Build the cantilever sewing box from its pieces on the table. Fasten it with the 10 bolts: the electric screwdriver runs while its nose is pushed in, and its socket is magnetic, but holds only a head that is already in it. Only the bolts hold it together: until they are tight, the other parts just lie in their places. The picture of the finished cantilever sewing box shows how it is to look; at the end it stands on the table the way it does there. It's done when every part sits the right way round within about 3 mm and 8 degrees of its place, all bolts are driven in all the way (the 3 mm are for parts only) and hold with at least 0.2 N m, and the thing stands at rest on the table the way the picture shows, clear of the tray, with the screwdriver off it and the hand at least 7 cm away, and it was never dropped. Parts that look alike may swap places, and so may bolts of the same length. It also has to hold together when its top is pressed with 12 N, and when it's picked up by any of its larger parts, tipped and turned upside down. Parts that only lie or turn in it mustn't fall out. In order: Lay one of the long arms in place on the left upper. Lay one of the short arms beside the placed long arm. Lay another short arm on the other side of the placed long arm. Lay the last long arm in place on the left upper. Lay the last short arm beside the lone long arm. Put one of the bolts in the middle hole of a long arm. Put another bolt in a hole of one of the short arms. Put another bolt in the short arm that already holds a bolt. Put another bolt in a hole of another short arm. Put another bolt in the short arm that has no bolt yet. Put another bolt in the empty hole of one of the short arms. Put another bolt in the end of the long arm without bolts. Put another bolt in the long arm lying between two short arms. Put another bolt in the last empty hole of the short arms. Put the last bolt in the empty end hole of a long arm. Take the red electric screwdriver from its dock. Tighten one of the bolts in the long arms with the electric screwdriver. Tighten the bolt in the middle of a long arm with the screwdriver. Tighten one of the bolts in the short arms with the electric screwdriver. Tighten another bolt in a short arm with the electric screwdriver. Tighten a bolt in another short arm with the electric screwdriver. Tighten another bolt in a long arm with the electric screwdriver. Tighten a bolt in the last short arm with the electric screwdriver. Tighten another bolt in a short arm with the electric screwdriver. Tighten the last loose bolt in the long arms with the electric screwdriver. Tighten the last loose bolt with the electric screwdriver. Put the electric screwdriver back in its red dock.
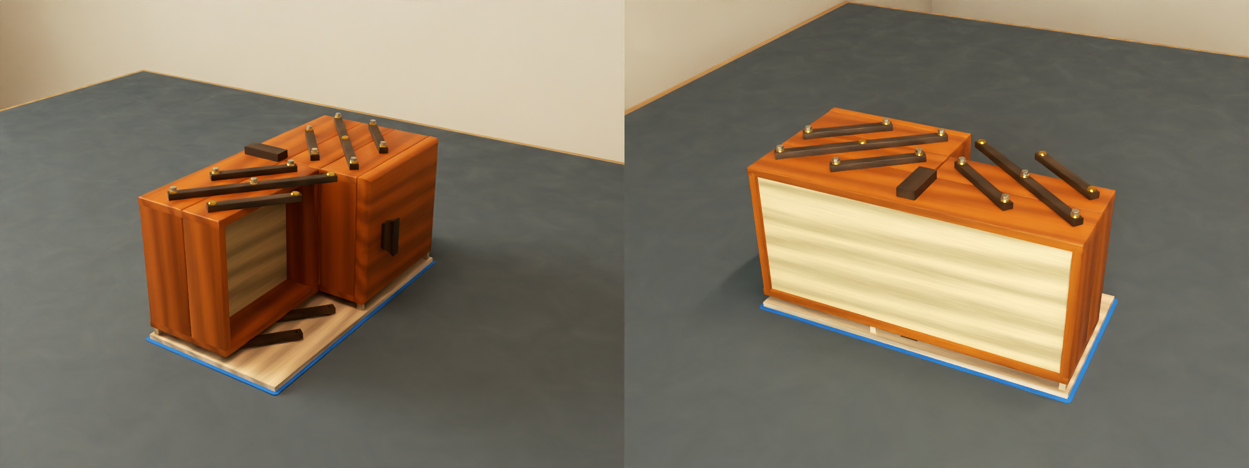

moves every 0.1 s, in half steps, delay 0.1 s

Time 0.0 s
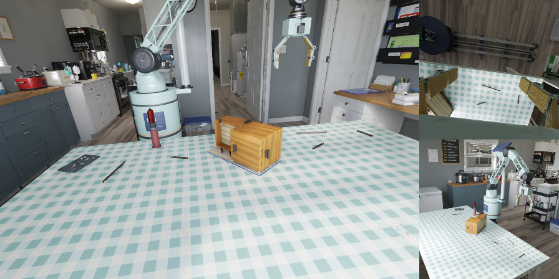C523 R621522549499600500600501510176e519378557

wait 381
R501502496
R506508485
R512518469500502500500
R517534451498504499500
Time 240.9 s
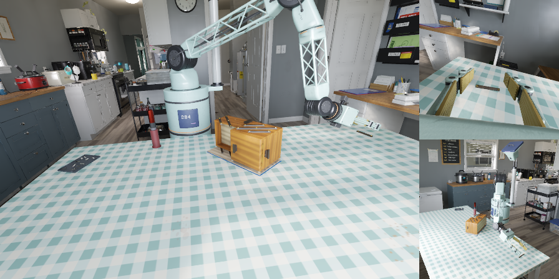C523 R697590488585543529535493407087e591444487

R501482498469462520500
R500484497467460523500
R501484498467462523490
R503486500469464523500
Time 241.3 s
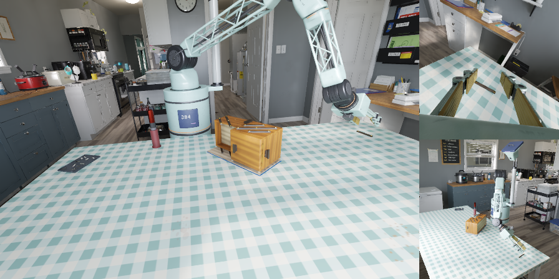C523 R697588488570560538559480422063e588435489

R504484498471466521492
R504486498469466520500
R504486501470466518500
R506488502470466518491
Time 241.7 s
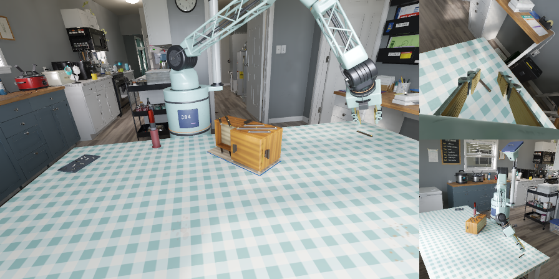C523 R698584488550577539580475446055e589430495

R504498501469466520500
R506508502468464521491
R503516502465462522500
R500520503463460521500
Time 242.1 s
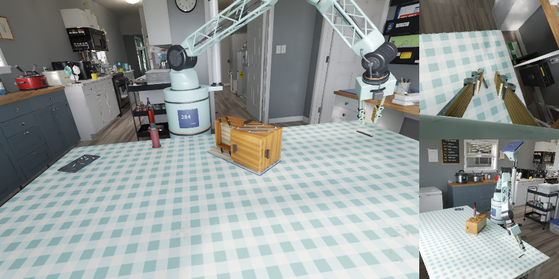C523 R699586487526592529596479481036e595432503

R500520503462458522500
R502520501461458524500
R500522503461458524500
R498520503462462522500
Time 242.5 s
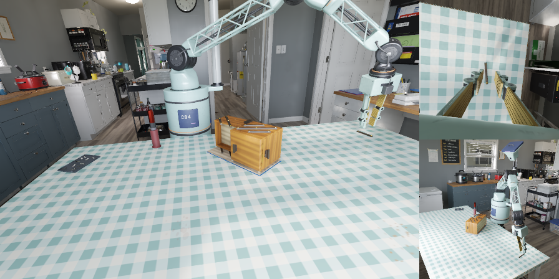C523 R699589486507599511599491513036e603438514

R499522504472476515500
R499520504
R498514503496498502500
hold
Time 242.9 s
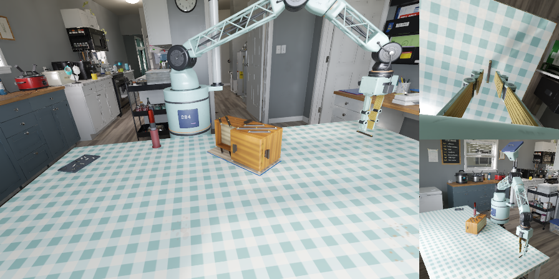C523 R699593486500600500597500525036e607442520

R499502504
hold
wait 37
R500502500500500500493
R500506500
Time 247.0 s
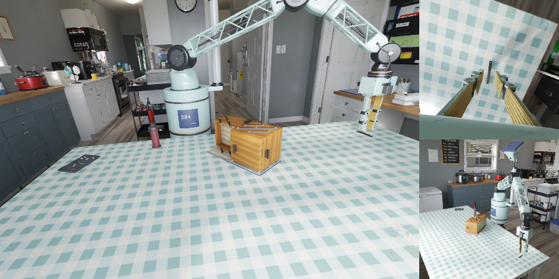C523 R699593487500600499597500525036e607442520

R500512500500500500484
R500520500
R500522500500502500500
R500520500
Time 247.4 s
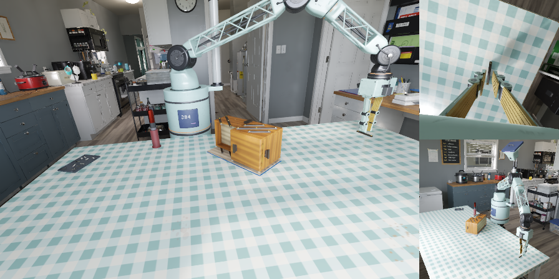C523 R699596487500600500597500525020e608444520

R500512500
R500508500
R500504500
R500502500
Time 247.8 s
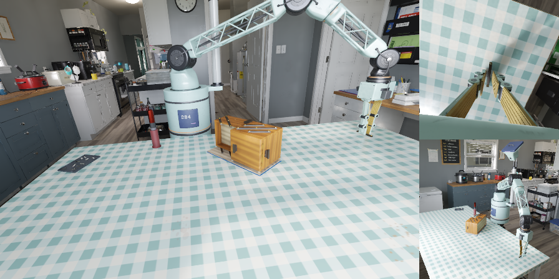C523 R699599487500600500597500524020e608446520

R500500500500500500480
hold
hold
hold
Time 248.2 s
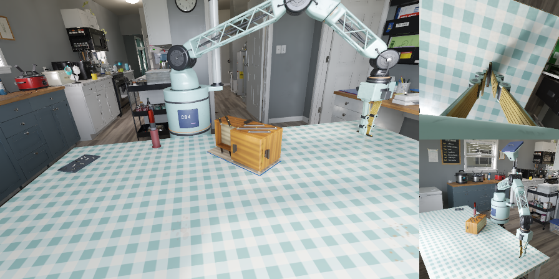C523 R699599487500600500597500524008e608446520

hold
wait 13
R500496500
R500488500
R498474499
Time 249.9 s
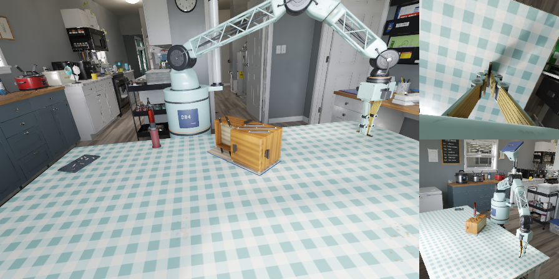C523 R699599487500600500597500524007e608445520

R498460499
R488442499
R475428497500502503500
R454420492
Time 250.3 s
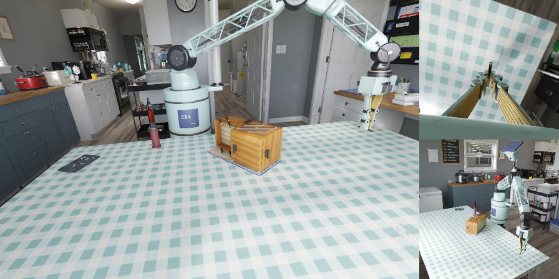C523 R697589487501600499597499524007e604434520

R435424491502504501500
R419432490
R410440485502504504500
R404454484
